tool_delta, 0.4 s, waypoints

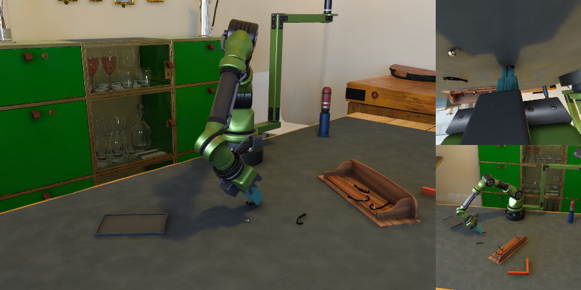R 92 419 948, 49 75 44, -66 0 75, 1. Camera 443, 0 29 96, 100 0 0

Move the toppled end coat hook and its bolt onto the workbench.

R503499504500500500499
